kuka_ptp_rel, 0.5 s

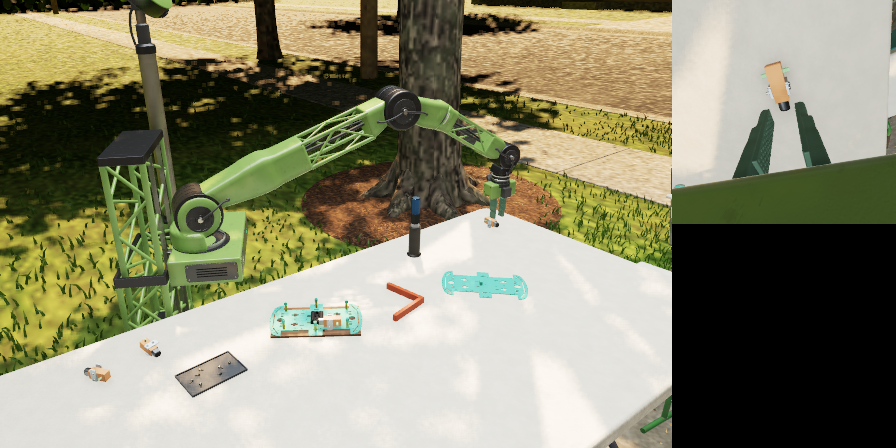R joints -13 66 57 0 59 83, 1090 247 810, 0 0 -100, 94 35 0, 29. Torso joints 632. Base. Camera 328 -1565 1641, 8 91 -41, 99 -10 -2

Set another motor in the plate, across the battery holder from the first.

PTP_REL {A1 -0.05, A2 0.97, A3 0.34, A4 0.02, A5 -1.32, A6 0.04}
